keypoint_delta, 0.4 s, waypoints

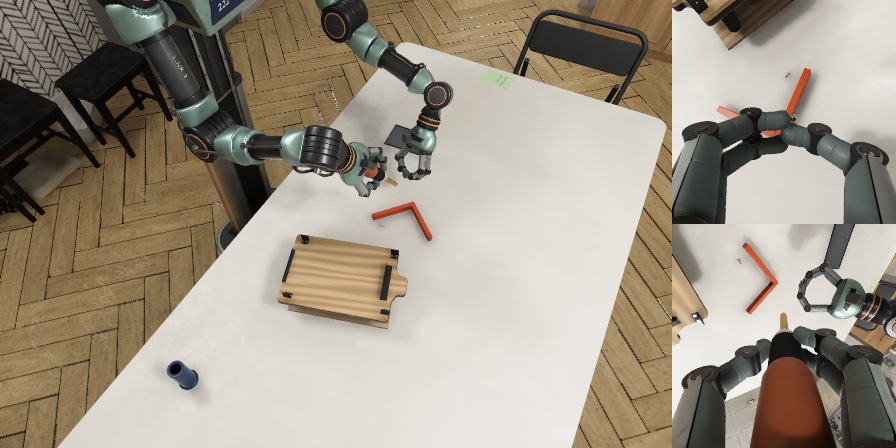R 52 780 654, 47 80 38, 22 -53 82, 18, tips 0 -18 145, 12 16 146, -12 18 146. L 148 967 797, -33 80 -50, -62 21 75, 0, tips 0 6 129, 12 -3 130, -12 -3 130. Base. Camera 1088, -4 83 56, 100 5 0

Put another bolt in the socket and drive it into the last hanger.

R500498500503494512497508489t500531484i500479490m500472486 L482469446470451458482473478t500498498i500501500m500501499 B500500500
